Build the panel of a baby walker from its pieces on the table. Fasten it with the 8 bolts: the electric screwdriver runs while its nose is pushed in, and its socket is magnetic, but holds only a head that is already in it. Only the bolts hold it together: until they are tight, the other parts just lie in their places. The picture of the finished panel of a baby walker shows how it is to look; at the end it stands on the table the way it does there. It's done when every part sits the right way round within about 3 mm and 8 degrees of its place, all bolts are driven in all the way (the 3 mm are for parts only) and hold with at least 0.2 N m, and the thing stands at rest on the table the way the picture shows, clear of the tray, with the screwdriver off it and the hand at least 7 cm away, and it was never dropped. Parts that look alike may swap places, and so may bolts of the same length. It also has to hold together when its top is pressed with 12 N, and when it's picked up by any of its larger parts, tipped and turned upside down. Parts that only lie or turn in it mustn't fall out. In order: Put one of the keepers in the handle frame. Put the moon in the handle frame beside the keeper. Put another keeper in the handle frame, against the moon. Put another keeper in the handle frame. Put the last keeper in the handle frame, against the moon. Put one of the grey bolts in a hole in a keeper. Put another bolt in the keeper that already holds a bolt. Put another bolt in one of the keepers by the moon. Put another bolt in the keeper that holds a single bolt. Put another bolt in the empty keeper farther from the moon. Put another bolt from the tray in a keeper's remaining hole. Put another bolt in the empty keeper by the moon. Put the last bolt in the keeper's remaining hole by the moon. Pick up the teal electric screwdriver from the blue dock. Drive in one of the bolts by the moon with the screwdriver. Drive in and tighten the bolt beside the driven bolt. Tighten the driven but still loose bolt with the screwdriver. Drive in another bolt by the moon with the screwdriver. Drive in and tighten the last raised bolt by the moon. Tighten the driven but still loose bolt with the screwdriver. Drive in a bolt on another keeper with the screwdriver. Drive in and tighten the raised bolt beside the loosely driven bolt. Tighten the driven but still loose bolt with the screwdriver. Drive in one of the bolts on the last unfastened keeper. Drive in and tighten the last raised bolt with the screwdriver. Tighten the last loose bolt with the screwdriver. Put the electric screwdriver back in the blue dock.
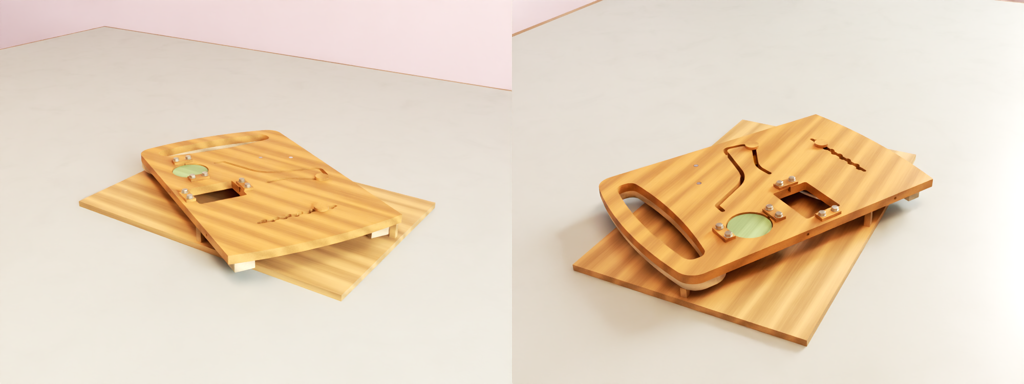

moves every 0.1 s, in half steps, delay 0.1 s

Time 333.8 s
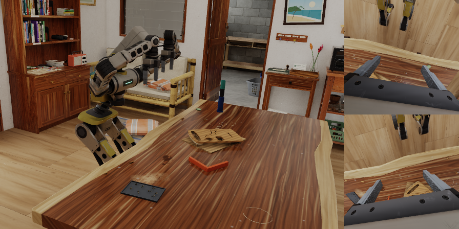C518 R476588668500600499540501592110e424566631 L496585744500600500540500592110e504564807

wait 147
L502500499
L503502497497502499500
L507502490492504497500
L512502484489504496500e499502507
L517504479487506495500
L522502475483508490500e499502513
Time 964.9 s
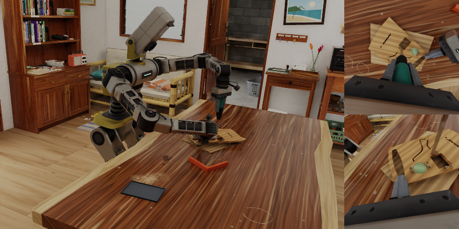C518 R546652631489558581599500513000e482609571 L570618651501600500425500434032e552563721

L502514499
L502514499
hold
hold
hold
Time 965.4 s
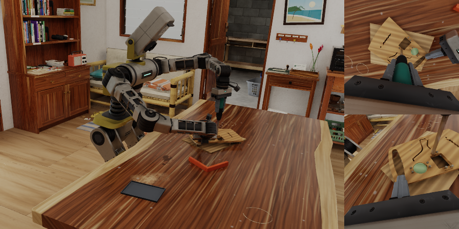C518 R546652631489558581599500513000e482609571 L570618651500600500425500434032e552563721

hold
hold
hold
hold
hold
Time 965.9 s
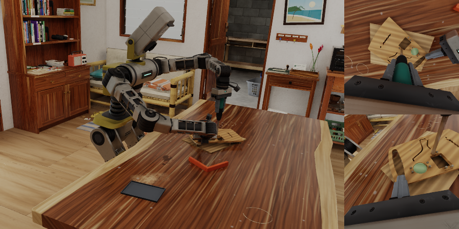C518 R546652631489558581599500513000e482609571 L570619651500600500425500434032e552563721

hold
hold
hold
hold
hold
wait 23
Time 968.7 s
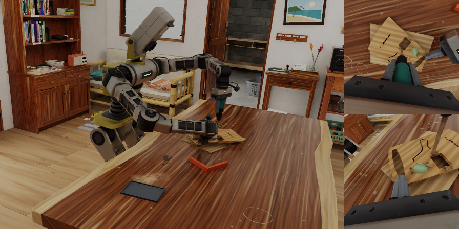C518 R546652631489558581599500513000e482609571 L570619651500600500425500434032e552563721

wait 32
L500506500
L500500500
L500494500
L499492498
L499488498
L499484494
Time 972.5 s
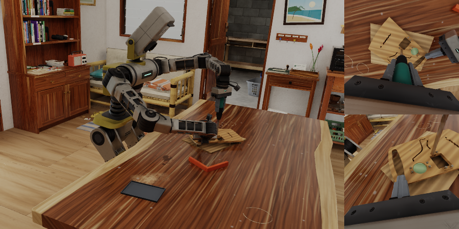C518 R546652631489558581599500513000e482609571 L570618651501600500425500434032e552563721

L500482485
L502488469
L502492455
L500498450
L501500458
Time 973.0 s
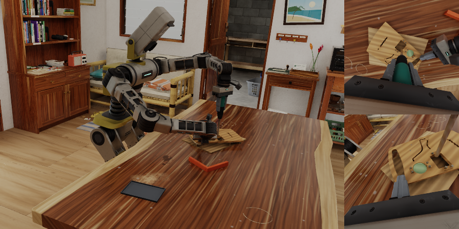C518 R546652631489558581599500513000e482609571 L571614643500600500425500434032e552562715

L501500473
L501498487
L500498496
hold
hold
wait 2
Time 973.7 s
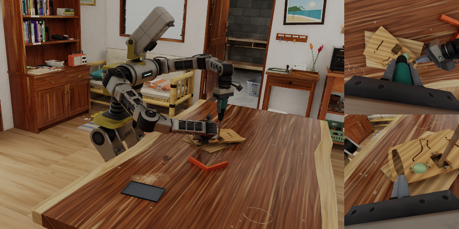C518 R546652631489558581599500513000e482609571 L571615638500600500425500434032e551562708

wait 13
L505498498
L512500493
L514502492
L512504493
L509504496
L505506498
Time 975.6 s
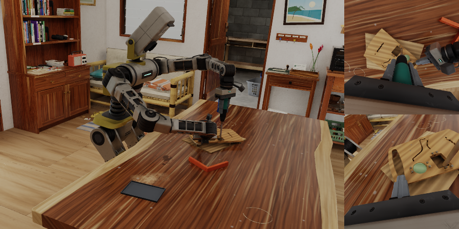C518 R546652631489558581599500513000e482609571 L573615637500600500425500434032e550563705

L502506499
L500504500
L502504499
L503506497
L504506494
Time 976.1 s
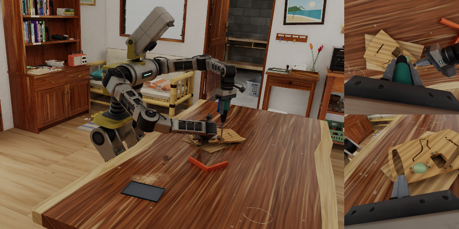C518 R546652631489558581599500513000e482609571 L574616636500600499425500434032e550563705

L503508492
L502510495
L502510495
hold
hold
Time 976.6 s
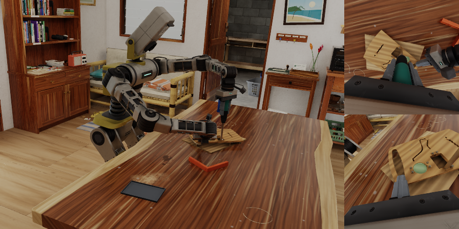C518 R546652631489558581599500513000e482609571 L574617636500600501425501434032e550564703

L500502500
L499498503
L499496503
L499498503
hold
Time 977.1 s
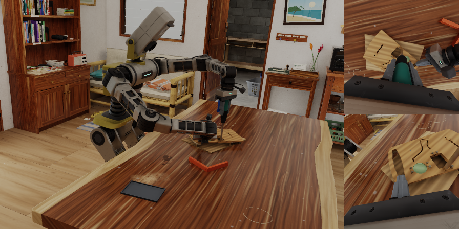C518 R546652631489558581599500513000e482609571 L574617636500600500425500434032e550564704

hold
hold
L500500500
L500502500
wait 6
L502506499
L502510499
L500514500
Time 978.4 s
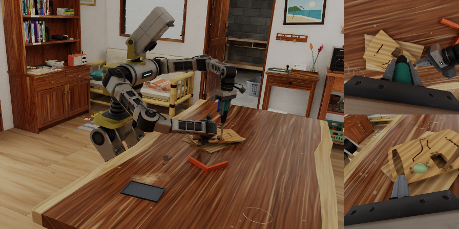C518 R546652631489558581599500513000e482609571 L574617636500600499425500434032e550564705

L500514500
L500512500
hold
hold
hold
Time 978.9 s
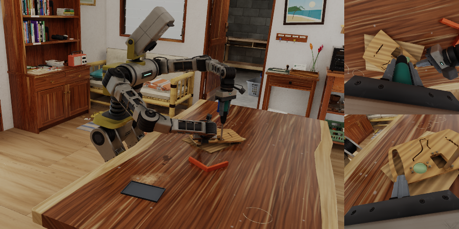C518 R546652631489558581599500513000e482609571 L574618636501600499425500434032e550564705

hold
hold
hold
hold
hold
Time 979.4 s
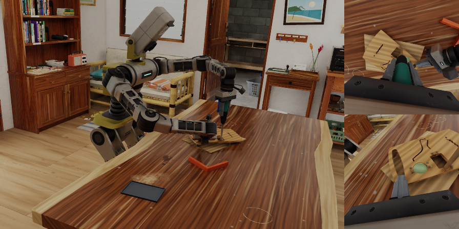C518 R546652631489558581599500513000e482609571 L574618636501600499425500434032e550564705

hold
hold
L500508500
L500506500
L500502500
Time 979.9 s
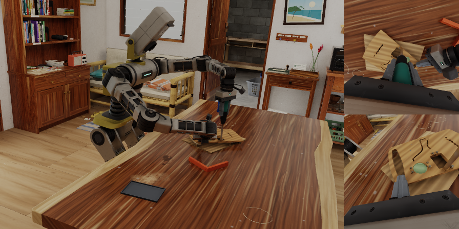C518 R546652631489558581599500513000e482609571 L574618636501600500425500434032e550564705

L500500500
L499500498
L499500498
hold
hold
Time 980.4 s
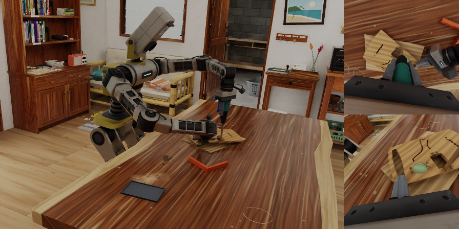C518 R546652631489558581599500513000e482609571 L574617636501600500425501434032e550564704

hold
hold
hold
hold
hold
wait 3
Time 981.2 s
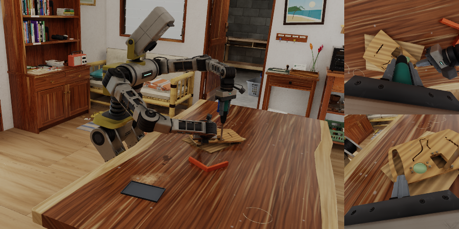C518 R546652631489558581599500513000e482609571 L574617636501600500425501434032e550564704

hold
hold
hold
hold
hold
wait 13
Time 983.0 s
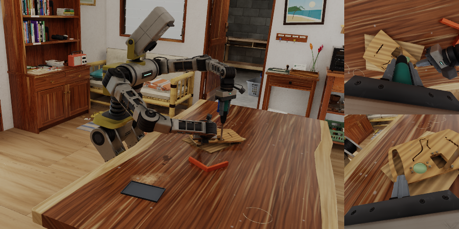C518 R546652631489558581599500513000e482609571 L574617636501600500425501434032e550564704

hold
hold
hold
hold
hold
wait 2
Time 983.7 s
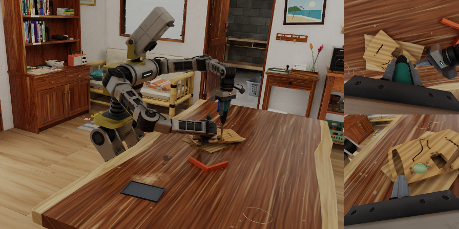C518 R546652631489558581599500513000e482609571 L574617636501600500425501434032e550564704

hold
hold
hold
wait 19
L500500500
L500496500
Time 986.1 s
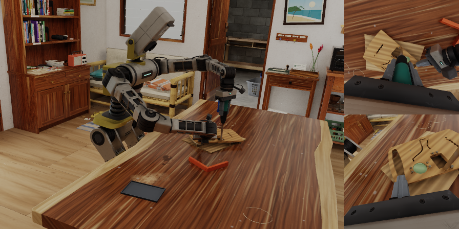C518 R546652631489558581599500513000e482609571 L574617636501600500425501434032e550564704

L503490501
L503488501
L507486501
L516490502
L520494500
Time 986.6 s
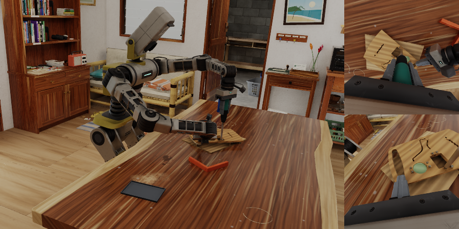C518 R546652631489558581599500513000e482609571 L574616636500600500425500434032e550563704

L513500501
L507504501
L503504503
L503504501
L500504500
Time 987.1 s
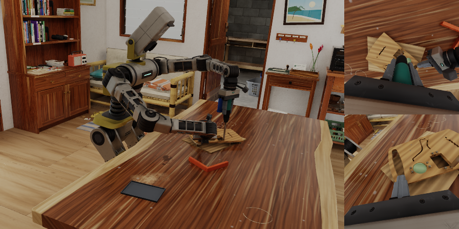C518 R546652631489558581599500513000e482609571 L578616637500600500425500434032e550564703

L500502500
L502502499
L503502497
L501504497
L501506497
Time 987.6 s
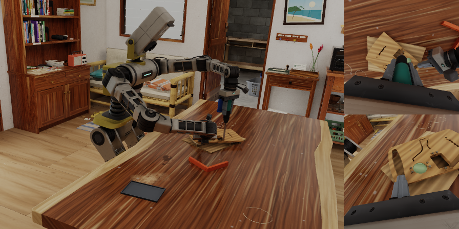C518 R546652631489558581599500513000e482609571 L578617637500600500425500434032e550564703

L501508497
L501510497
hold
L500504500
L499500503
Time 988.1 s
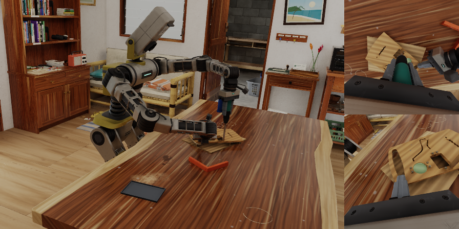C518 R546652631489558581599500513000e482609571 L578617636500600501425500434032e550564702

L500498504
hold
L501500502
hold
hold
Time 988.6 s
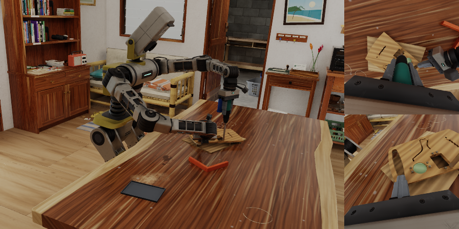C518 R546652631489558581599500513000e482609571 L577617637500600499425500434032e550564704

L501502502
hold
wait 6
L500506500
L500510500
L502514499
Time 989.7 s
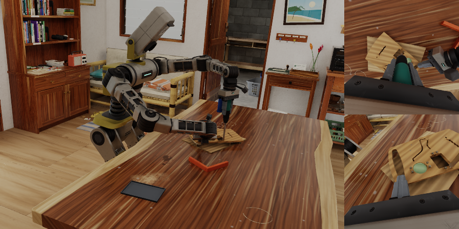C518 R546652631489558581599500513000e482609571 L577617637500600499425500434032e550564705

L502514499
hold
hold
hold
hold
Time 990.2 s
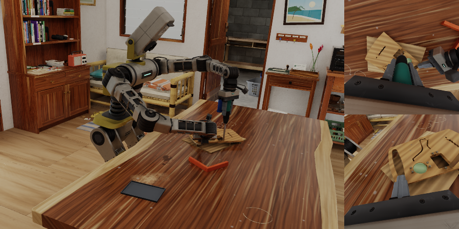C518 R546652631489558581599500513000e482609571 L577618637500600499425500434032e550565704

L500510500
hold
hold
hold
hold
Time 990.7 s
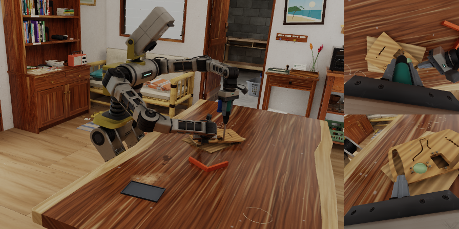C518 R546652631489558581599500513000e482609571 L577618637501600499425500434032e550565704

hold
hold
hold
hold
hold
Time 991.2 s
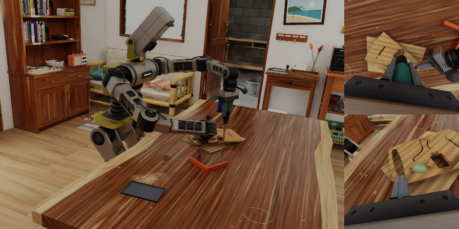C518 R546652631489558581599500513000e482609571 L577618637501600499425500434032e550565704

hold
hold
hold
hold
hold
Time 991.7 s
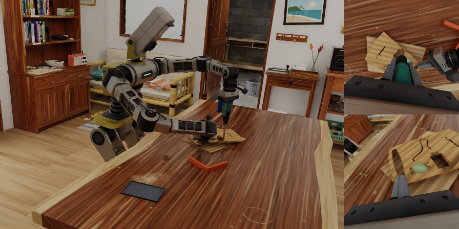C518 R546652631489558581599500513000e482609571 L577618637500600499425500434032e550565704

hold
hold
hold
L500510500
L500512500
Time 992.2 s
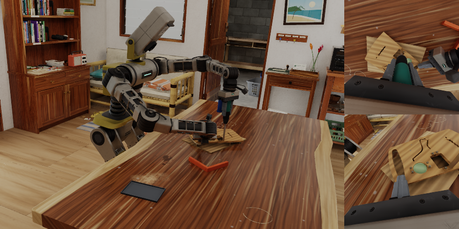C518 R546652631489558581599500513000e482609571 L577618637500600499425500434032e550565704

L502512499
L502512499
hold
hold
hold
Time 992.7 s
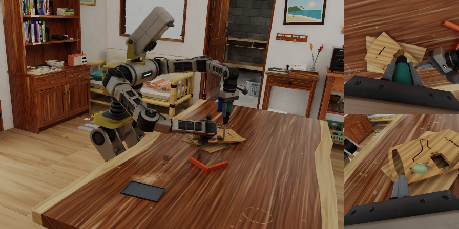C518 R546652631489558581599500513000e482609571 L577619637500600499425500433032e550565704

hold
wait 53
L502504499
L502496499
L500492500
L500490500
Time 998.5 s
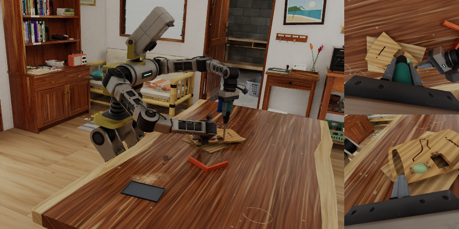C518 R546652631489558581599500513000e482609571 L578618637500600499425500434032e550565704

L499486498
L497482497
L489488496
L482496495
L482500495
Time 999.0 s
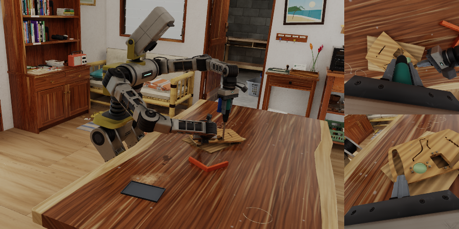C518 R546652631489558581599500513000e482609571 L577615637501600500425500434032e550563704

L489504496
L496508500
L498510501
L500506500
L502508499
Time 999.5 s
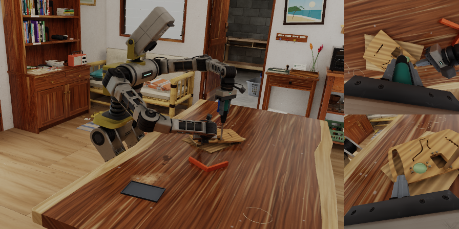C518 R546652631489558581599500513000e482609571 L574617636501600499425500434032e550564704

L503508501
L501508502
hold
L503508501
hold
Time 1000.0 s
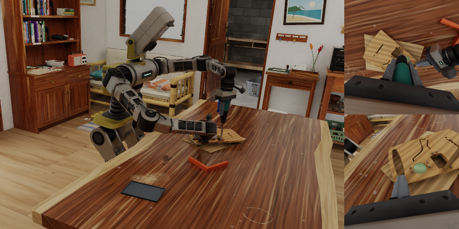C518 R546652631489558581599500513000e482609571 L574617636501600499425500434032e550564705

hold
L502508499
hold
L499508498
hold
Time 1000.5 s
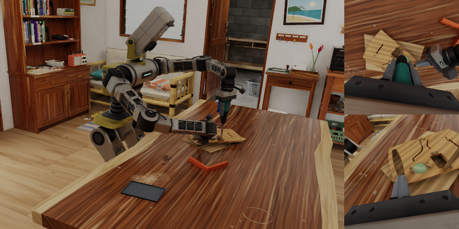C518 R546652631489558581599500513000e482609571 L574618636500600500425500434032e550564704

hold
L502506499
hold
hold
hold
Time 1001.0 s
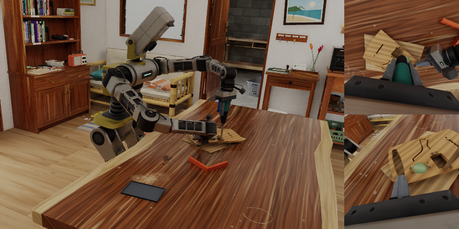C518 R546652631489558581599500513000e482609571 L574618636500600500425500434032e550564704

hold
hold
hold
hold
hold
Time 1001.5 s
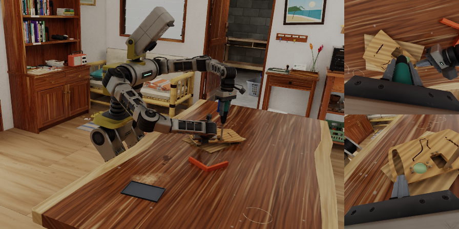C518 R546652631489558581599500513000e482609571 L574618636500600500425500434032e550564704

hold
hold
L502512499
L502516499
hold
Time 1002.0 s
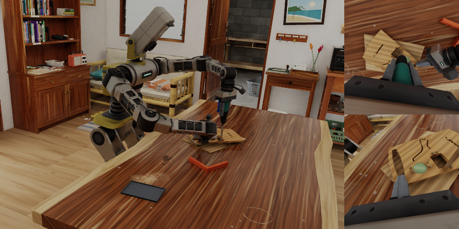C518 R546652631489558581599500513000e482609571 L574618636500600500425500434032e550565704

L501512497
hold
L502512499
hold
hold
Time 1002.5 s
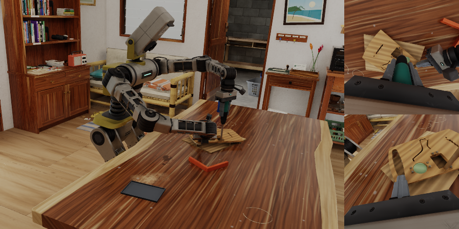C518 R546652631489558581599500513000e482609571 L574619636500600500425500433032e550565704

hold
hold
hold
hold
hold
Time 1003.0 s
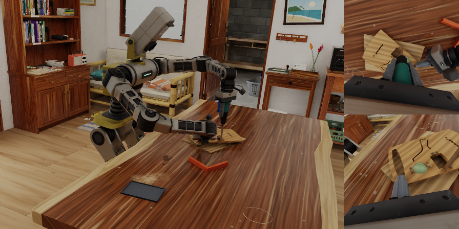C518 R546652631489558581599500513000e482609571 L574619636500600500426500433032e550565704

hold
hold
hold
hold
hold
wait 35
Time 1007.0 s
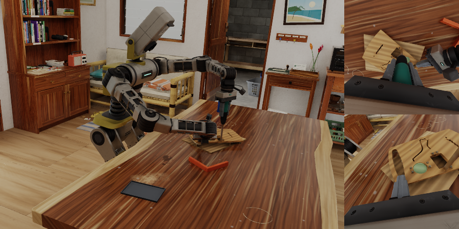C518 R546652631489558581599500513000e482609571 L574619636500600500425500434032e550565704

hold
hold
hold
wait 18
L500506500
L500498500
